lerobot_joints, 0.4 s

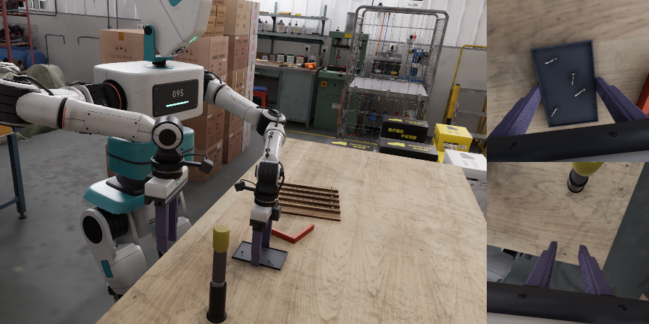R joints 119 64 -123 110 -80 81 22, 420 -331 177, 0 0 -100, 34 -94 0, 38. L joints 74 4 -94 67 77 -80 -101, 494 -11 15, 0 1 -100, -25 97 1, 96. Torso joints 354. Base. Camera 982 -924 678, -50 80 -35, 83 55 7
{"right_j1.pos": 119.3, "right_j2.pos": 64.1, "right_j3.pos": -122.5, "right_j4.pos": 110.2, "right_j5.pos": -80.3, "right_j6.pos": 80.6, "right_j7.pos": 21.7, "right_grip.pos": 30, "left_j1.pos": 74.3, "left_j2.pos": 4.3, "left_j3.pos": -93.8, "left_j4.pos": 66.9, "left_j5.pos": 77.4, "left_j6.pos": -79.8, "left_j7.pos": -101.1, "left_grip.pos": 75, "t1.pos": 354.0, "forward.pos": 0.0, "left.pos": 0.0, "turn_left.pos": 0.0}

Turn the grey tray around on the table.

{"right_j1.pos": 119.3, "right_j2.pos": 64.2, "right_j3.pos": -122.5, "right_j4.pos": 110.2, "right_j5.pos": -80.3, "right_j6.pos": 80.5, "right_j7.pos": 21.7, "right_grip.pos": 30, "left_j1.pos": 74.0, "left_j2.pos": 4.1, "left_j3.pos": -93.8, "left_j4.pos": 66.5, "left_j5.pos": 77.1, "left_j6.pos": -79.5, "left_j7.pos": -101.3, "left_grip.pos": 62, "t1.pos": 354.2, "forward.pos": 0.0, "left.pos": 0.0, "turn_left.pos": 0.0}
